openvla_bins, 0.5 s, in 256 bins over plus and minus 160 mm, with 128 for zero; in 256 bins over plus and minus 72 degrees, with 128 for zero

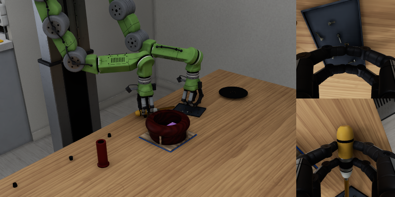R -12 59 1825, 3 91 42, -28 -40 87, 22, tips 18 -19 145, 18 19 145, -18 19 145, -18 -19 145. L 220 35 1882, 4 92 40, 66 -32 68, 0, tips 18 7 129, 18 -7 129, -18 -6 129, -18 6 129. Base. Camera 883, -4 -90 -43

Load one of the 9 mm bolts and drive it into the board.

141 127 128 128 128 128 14 128 128 128 127 128 127 128 128 128 128 128 128 128 127 130 128 65 99 1 128 128 128 128 128 128 128 128 128 128 128 128 128 128 128
